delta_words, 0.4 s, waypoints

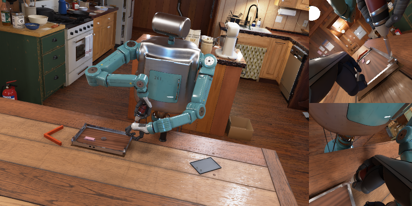R 1 761 1372, -40 90 -16, 85 43 31, 25, tips 16 26 124, 24 66 125, 6 66 124. L -33 837 1243, -41 91 8, 89 42 -16, 2, tips 17 -34 106, 18 -60 108, 7 -44 74. Base. Camera 911, 5 44 90, 99 -12 0

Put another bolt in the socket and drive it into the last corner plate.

R up 1 close 15t503533488i498487496m500485493 L right 0 open 1t500500500i500501500m500500500
